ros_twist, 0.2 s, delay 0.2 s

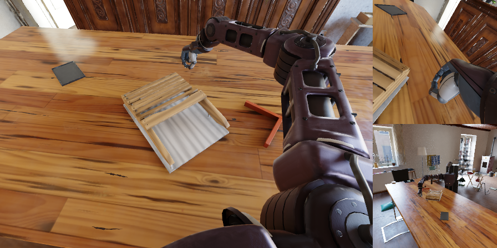R 645 -267 45, -4 20 -98, 98 19 0, 0, tips 15 34 89, 16 46 91, 6 37 57, -8 35 51, -18 34 46. Base. Head -24 53. Camera 119 -33 436, 55 -24 -80, -41 -91 0

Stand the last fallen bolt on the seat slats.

twist: {linear: {x: -0.055, y: 0.096, z: 0.068}, angular: {x: -0.21, y: -0.05, z: 0.00}}
gripper: {position: 0.000}
thumb: {thumb_x: 0.000, thumb_y: 0.000, thumb_z: 0.000}
index: {index_x: 0.000, index_y: 0.000, index_z: 0.000}
middle: {middle_x: 0.000, middle_y: 0.000, middle_z: 0.000}
ring: {ring_x: 0.000, ring_y: 0.000, ring_z: 0.000}
little: {little_x: 0.000, little_y: 0.000, little_z: 0.000}
cmd_vel: {linear: {x: 0.000, y: 0.000}, angular: {z: 0.00}}
head: {pan: 0.00, tilt: 0.00}
